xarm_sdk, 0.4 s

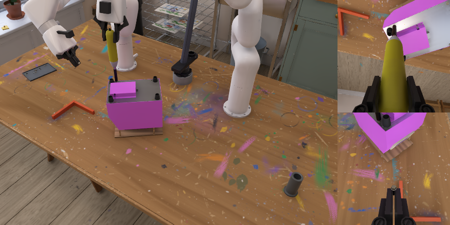R 423 -280 238, 0 71 -71, 100 0 0, 2. L 387 -87 396, 27 6 -96, -26 97 -1, 33. Camera 1132 648 928, -63 -41 -66, -55 84 1
right.set_servo_cartesian([423.2, -279.8, 238.4, -179.9, -45.0, 89.9])
right.set_gripper_position(18)
left.set_servo_cartesian([387.4, -87.4, 396.1, -179.2, 15.9, -164.7])
left.set_gripper_position(318)

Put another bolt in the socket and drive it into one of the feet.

right.set_servo_cartesian([423.3, -279.8, 238.5, -179.9, -45.0, 89.9])
right.set_gripper_position(0)
left.set_servo_cartesian([389.8, -85.1, 440.8, -172.8, 14.9, -164.9])
left.set_gripper_position(0)
